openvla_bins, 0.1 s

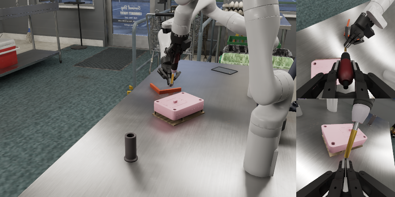R 111 -85 1440, 4 83 -56, -95 -14 -28, 1. L 125 -187 1292, -6 65 76, 77 -45 45, 29. Camera 579, 0 -92 -39

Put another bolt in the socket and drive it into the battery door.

128 128 128 128 129 126 0 128 128 128 130 112 110 0
